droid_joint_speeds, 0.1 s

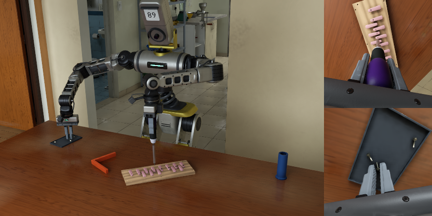R joints 29 75 -51 99 -108 72 -8, 367 -420 18, 0 0 -100, 50 -87 0, 10. L joints 100 35 -99 81 -82 88 -30, 518 184 221, -1 0 -100, -97 -26 0, 34. Torso joints 402. Base. Camera 1817 891 829, -84 -43 -33, -45 89 -2

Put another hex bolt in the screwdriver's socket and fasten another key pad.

[0.00, 0.00, 0.00, 0.00, 0.00, 0.00, 0.00, 0.91, 0.00, 0.00, 0.00, 0.00, 0.00, 0.00, 0.00, 0.78, 0.000, 0.000, 0.000, 0.00]
